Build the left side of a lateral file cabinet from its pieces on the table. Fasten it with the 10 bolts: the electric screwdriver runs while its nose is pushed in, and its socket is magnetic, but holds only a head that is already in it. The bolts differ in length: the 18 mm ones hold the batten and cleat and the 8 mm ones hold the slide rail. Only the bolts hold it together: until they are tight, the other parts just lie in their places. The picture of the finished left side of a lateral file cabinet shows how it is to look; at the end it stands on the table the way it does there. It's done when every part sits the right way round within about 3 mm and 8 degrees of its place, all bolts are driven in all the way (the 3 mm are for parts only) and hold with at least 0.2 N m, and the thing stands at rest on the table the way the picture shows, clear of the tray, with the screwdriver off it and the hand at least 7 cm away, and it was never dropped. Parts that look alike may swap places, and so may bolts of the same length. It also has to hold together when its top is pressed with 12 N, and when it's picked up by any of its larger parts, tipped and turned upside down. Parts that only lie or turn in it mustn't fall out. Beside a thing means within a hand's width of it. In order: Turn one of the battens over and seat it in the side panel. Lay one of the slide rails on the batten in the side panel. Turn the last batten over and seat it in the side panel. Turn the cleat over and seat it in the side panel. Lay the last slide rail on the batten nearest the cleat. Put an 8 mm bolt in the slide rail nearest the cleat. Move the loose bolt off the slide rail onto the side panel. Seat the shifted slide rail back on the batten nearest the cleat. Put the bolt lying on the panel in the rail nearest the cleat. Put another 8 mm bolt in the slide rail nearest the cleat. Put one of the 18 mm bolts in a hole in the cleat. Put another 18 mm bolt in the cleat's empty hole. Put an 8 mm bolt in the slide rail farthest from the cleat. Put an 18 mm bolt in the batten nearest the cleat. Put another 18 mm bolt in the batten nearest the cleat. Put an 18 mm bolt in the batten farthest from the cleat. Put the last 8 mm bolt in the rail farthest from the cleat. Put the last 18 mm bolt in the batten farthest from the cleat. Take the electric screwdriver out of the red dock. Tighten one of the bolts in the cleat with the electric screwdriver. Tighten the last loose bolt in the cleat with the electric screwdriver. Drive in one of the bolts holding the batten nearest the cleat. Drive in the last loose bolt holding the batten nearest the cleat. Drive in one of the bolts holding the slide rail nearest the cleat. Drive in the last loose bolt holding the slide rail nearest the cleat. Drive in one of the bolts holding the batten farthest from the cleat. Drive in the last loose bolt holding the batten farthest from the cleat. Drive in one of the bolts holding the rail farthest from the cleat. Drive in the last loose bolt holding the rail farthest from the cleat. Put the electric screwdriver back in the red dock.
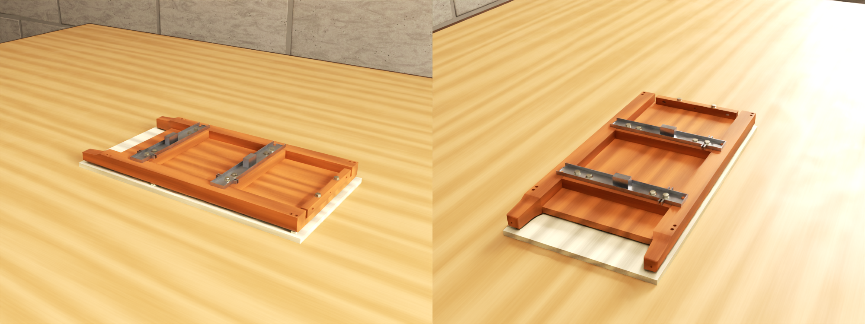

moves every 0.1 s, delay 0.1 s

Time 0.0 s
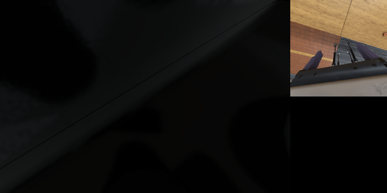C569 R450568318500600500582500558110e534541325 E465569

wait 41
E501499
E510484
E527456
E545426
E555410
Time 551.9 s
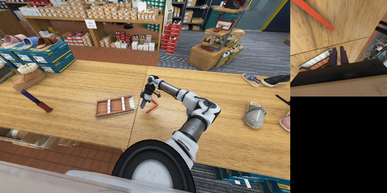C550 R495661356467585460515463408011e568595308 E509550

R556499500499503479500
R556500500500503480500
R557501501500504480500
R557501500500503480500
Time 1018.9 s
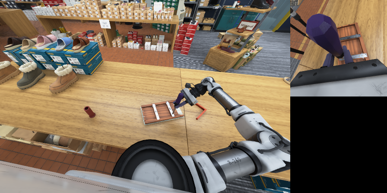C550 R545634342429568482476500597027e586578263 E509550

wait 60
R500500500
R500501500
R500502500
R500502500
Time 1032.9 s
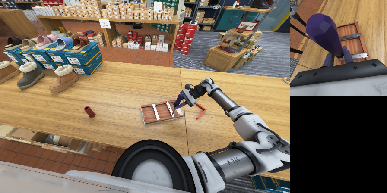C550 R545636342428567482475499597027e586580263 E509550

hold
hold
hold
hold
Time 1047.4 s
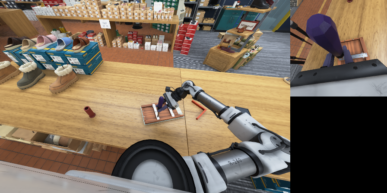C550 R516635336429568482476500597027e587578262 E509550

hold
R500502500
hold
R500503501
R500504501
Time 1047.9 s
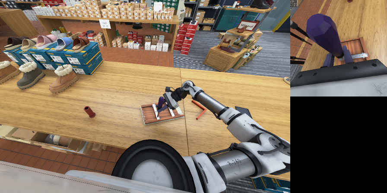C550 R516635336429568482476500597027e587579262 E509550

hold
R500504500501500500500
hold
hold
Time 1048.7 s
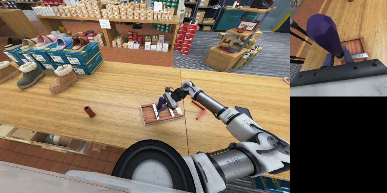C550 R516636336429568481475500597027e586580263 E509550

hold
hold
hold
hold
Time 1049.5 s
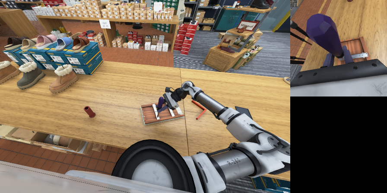C550 R516636336429568482475500597027e587580263 E509550

hold
hold
hold
hold
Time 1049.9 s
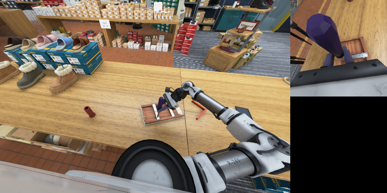C550 R516636336429568482475500597027e587580263 E509550

hold
hold
hold
hold
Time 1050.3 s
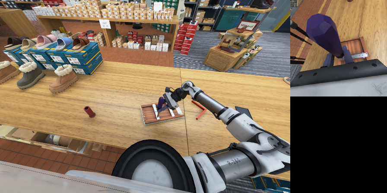C550 R516636336429568482475500597027e587580263 E509550

hold
hold
hold
hold
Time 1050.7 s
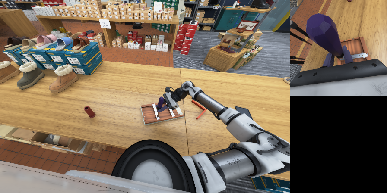C550 R516636336429568482475500597027e587580263 E509550

hold
hold
hold
hold
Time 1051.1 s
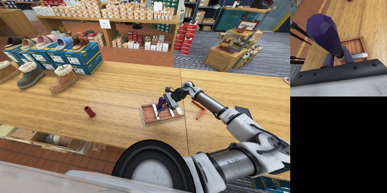C550 R516636336429568482475500597027e587580263 E509550

hold
hold
hold
hold
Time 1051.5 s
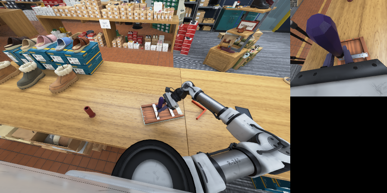C550 R516636336429568482475500597027e587580263 E509550

hold
hold
hold
hold
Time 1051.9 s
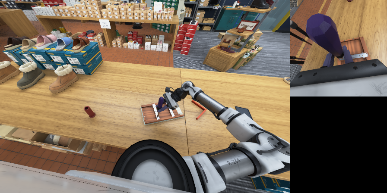C550 R516636336429568482475500597027e587580263 E509550

hold
hold
hold
hold
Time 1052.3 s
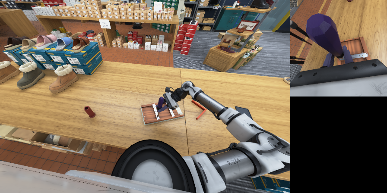C550 R516636336429568482475500597027e587580263 E509550

hold
hold
hold
hold
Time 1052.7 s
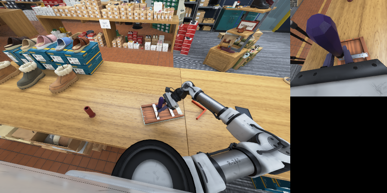C550 R516636336429568482475500597027e587580263 E509550

R500502501500500500500
R500500503497500499500
R500499507493500498500
R499500513487500497500
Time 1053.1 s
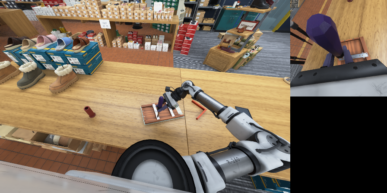C550 R516636337429568480475503597027e586580264 E509550

R498501517483500496500
R497502519482500495500
R496503518483500495500
R497503516485501495500
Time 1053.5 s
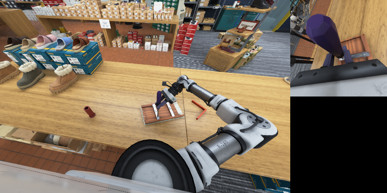C550 R515636343432564464476527593027e582577279 E509550

R498501512489501496500
R499499507493500498500
R499496504
R499494502
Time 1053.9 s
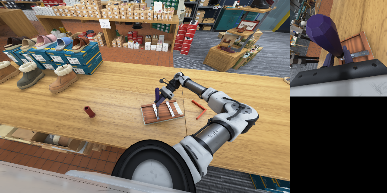C550 R514637347434561455478541588027e577577290 E509550

R499491504502500500500
R498488507506500502500
R497486513511500503500
R497487518516500504500
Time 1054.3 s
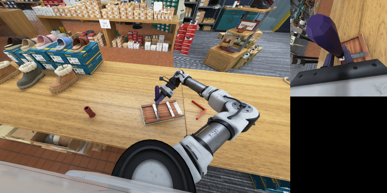C550 R513633350434562458477537590027e577575290 E509550

R496491521519500504500
R496498521520501505500
R496504518518501504500
R497508513514500503500
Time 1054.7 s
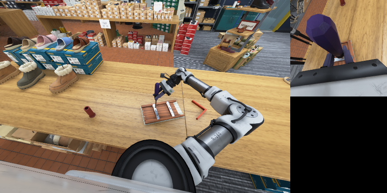C550 R512631358430567475476510597027e578576288 E509550

R498508507509500501500
R500506503
R501503500
hold
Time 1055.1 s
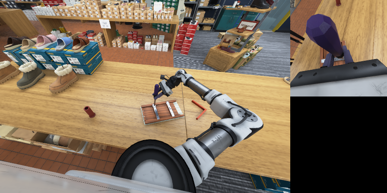C550 R511634361429568483476500597027e579579286 E509550

R500500500
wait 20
R500500499
R499501499
R499502499
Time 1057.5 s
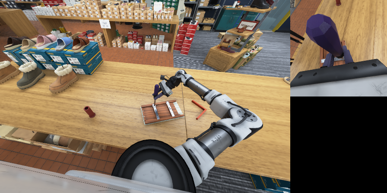C550 R511634361429568483476500597027e579580286 E509550

R500502499
R500502499
hold
R500502500
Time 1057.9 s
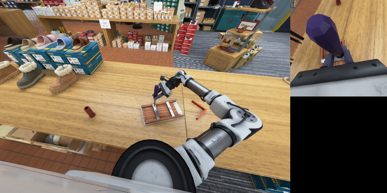C550 R511635361429568483476499597027e579580285 E509550

R500503500
R500504500
R500504500
R500504500
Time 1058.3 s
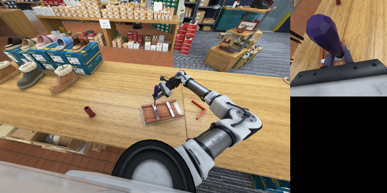C550 R511635361429568483476499597027e579580286 E509550

R500504500
hold
R500503499
hold
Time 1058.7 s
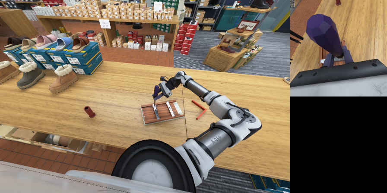C550 R511636361428568483476499597027e579581286 E509550

R501504500
hold
hold
hold
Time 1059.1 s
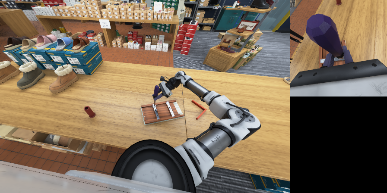C550 R511636361429568482475499597027e579581286 E509550

hold
hold
hold
hold
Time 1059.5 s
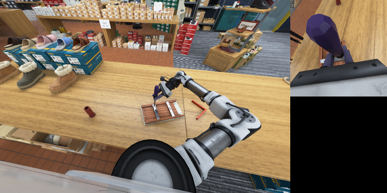C550 R511636361428568483476499597027e579581286 E509550

hold
hold
hold
hold
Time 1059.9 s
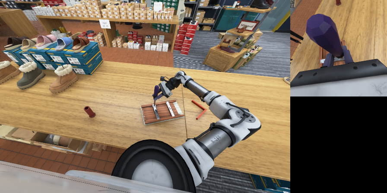C550 R511636361428568483476499597027e579581286 E509550

hold
hold
hold
hold
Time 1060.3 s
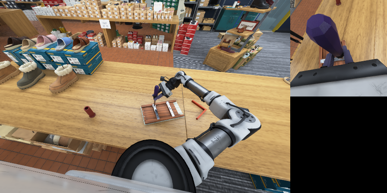C550 R511636361428568483476499597027e579581286 E509550

hold
hold
hold
hold
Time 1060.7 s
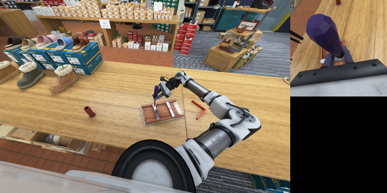C550 R511636361428568483476499597027e579581286 E509550

hold
hold
hold
hold
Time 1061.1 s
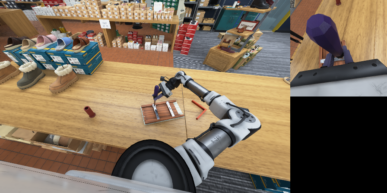C550 R511636361428568483476499597027e579581286 E509550

hold
hold
hold
hold
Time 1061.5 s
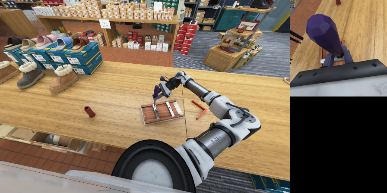C550 R511636361428568483476499597027e579581286 E509550

hold
hold
hold
hold
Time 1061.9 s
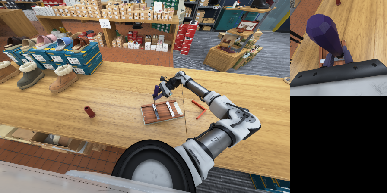C550 R511636361428568483476499597027e579581286 E509550

hold
hold
hold
hold
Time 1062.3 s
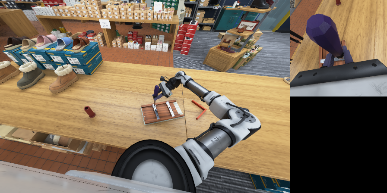C550 R511636361428568483476499597027e579581286 E509550

hold
hold
hold
hold
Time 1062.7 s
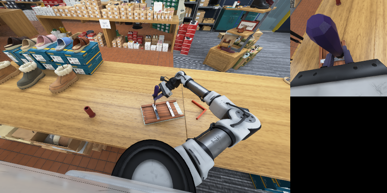C550 R511636361428568483476499597027e579581286 E509550

hold
hold
hold
R500502499
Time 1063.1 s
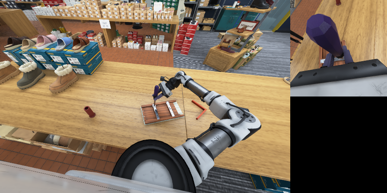C550 R511636361428568483476499597027e579581286 E509550

R498501499500500497500
R496499499501500494500
R491500498501500488500
R486502498502500484500
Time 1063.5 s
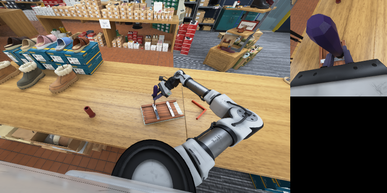C550 R509636361432571484476499597027e579579286 E509550

R483503497502500480500
R482504498502500480500
R484504498502500482500
R488503499502500485500
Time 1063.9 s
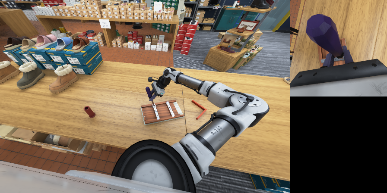C550 R502638360453587486476503597027e576566291 E509550

R493499499501500490500
R496496500501500494500
R498494500
R497492500500500500500
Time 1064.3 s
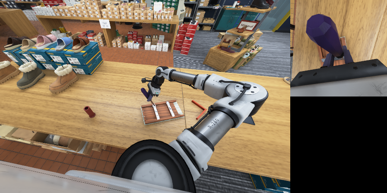C550 R499638359465593488477504597027e571558296 E509550

R491488498499500503500
R484484497499500505500
R475480495499500509500e502507501
R467478494498500511500
